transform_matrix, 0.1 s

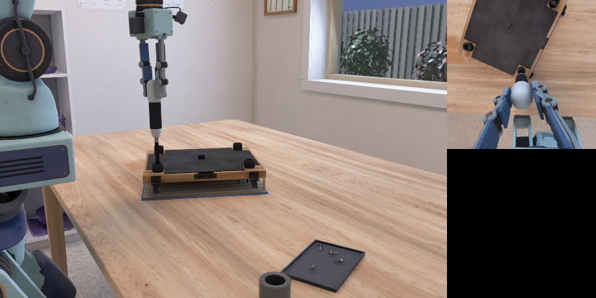R 347 145 270, 1 -1 -100, 30 -95 1, 36. Base. Camera -43 -867 375, 48 84 -24, 87 -50 -1
matrix: 0.954 0.301 0.012 0.347 0.301 -0.954 -0.005 0.145 0.010 0.009 -1.000 0.270; gripper: 0.036
base: 0.000 0.000 0.000

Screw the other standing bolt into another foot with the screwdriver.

matrix: 0.954 0.300 0.011 0.348 0.300 -0.954 -0.005 0.144 0.009 0.008 -1.000 0.271; gripper: 0.026
